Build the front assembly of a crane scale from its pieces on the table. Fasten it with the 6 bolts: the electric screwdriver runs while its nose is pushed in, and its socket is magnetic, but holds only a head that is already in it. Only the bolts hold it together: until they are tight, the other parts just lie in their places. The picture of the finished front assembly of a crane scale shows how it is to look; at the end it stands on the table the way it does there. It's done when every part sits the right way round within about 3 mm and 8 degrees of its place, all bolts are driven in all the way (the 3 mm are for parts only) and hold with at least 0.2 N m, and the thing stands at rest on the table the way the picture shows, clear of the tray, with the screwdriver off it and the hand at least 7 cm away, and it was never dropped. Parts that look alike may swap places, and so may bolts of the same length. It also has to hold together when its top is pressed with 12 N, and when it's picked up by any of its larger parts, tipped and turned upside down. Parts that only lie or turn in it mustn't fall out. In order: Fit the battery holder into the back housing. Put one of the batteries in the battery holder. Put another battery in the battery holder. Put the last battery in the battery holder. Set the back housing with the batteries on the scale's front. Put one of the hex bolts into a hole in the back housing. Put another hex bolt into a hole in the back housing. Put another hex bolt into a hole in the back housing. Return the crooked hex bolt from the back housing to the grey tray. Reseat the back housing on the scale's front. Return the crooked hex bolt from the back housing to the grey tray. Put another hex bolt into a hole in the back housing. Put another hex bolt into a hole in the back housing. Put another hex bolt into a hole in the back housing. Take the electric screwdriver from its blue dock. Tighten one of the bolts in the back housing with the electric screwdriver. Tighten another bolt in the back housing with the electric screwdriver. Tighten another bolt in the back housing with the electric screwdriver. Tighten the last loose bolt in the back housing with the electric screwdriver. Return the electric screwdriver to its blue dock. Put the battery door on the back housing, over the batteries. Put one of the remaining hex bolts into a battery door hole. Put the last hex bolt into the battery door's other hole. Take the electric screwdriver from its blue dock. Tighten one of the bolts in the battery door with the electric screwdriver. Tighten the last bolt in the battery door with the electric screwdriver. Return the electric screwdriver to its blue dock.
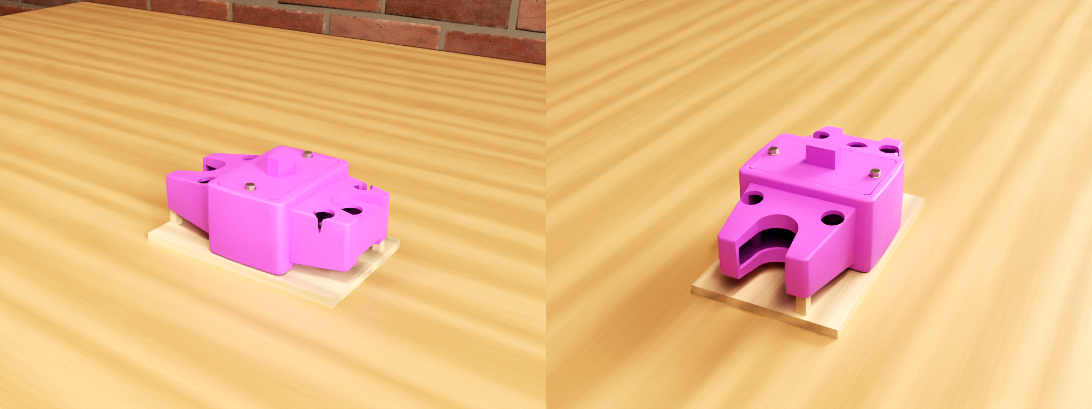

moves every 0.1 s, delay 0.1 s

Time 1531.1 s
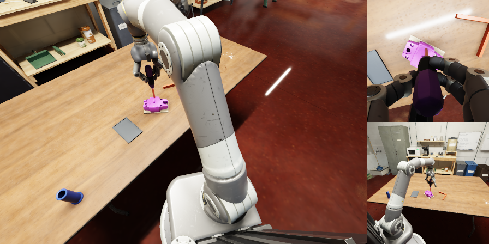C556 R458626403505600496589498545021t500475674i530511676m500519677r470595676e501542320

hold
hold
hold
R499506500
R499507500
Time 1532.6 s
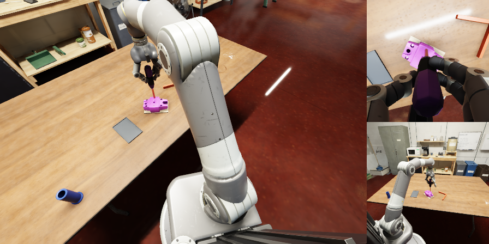C556 R458627403505600496589497545021t500475674i530511675m500519677r470595676e501543321

Rt500522491
hold
hold
hold
hold
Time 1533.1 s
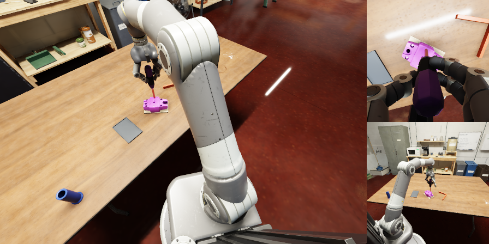C556 R458627403505600496589497545021t500475673i530511675m500519677r470595676e501543321

hold
R500510499
hold
hold
hold
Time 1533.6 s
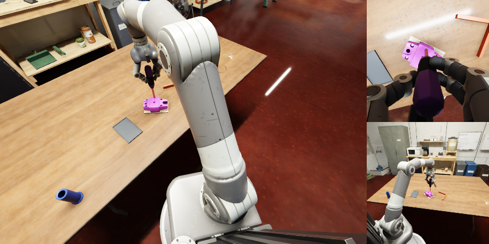C556 R458627403505600496589497545021t500475673i530511675m500519677r470595676e501543321

hold
hold
Re492504499
hold
hold
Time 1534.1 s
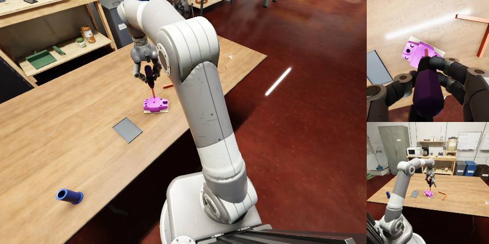C556 R458627403505600496589497545021t500475673i530511675m500520677r470595676e499543320

hold
hold
hold
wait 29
R499509500
R495505500499500497500
